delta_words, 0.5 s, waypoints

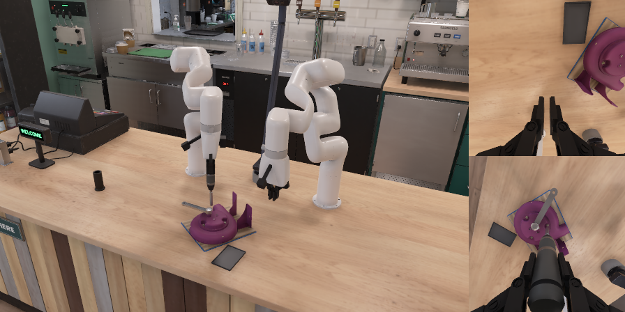R -86 695 1324, -2 100 -1, -5 1 100, 32. L 141 729 1187, 0 100 0, -84 0 54, 8. Camera 962, 0 44 90, 100 0 0

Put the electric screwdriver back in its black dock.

R left 153 up 42 away 79 cw 11 close 32 L right 0 open 1
